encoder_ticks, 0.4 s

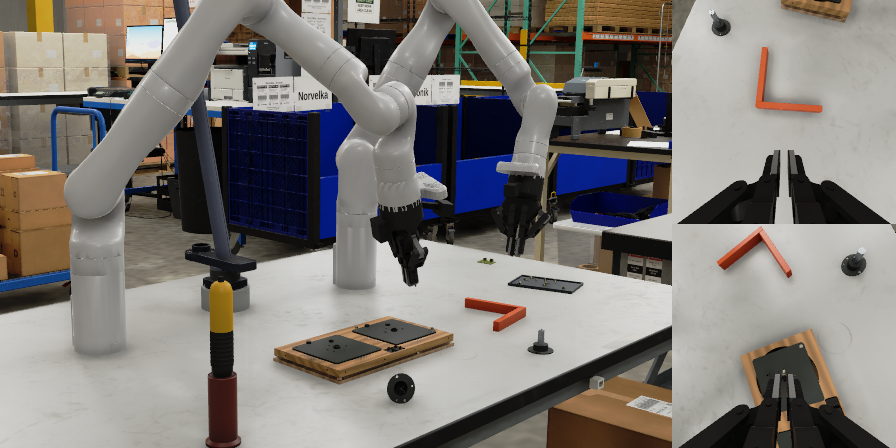R joints 50 38 21 91 -40 53 -122, 435 72 899, -8 32 -94, 92 -35 -20, 5. L joints -51 29 -19 113 -14 47 120, 399 459 888, 9 -34 -93, -97 -25 0, 8. Camera 1469 -1156 1275, -69 70 -18, 71 71 1
2621,2479,2292,3084,1596,2654,662,5,1464,2375,1830,3339,1883,2583,3413,8

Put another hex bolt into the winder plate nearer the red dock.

2705,2497,2436,3119,1691,2669,400,0,1501,2421,1909,3264,1993,2566,3383,9
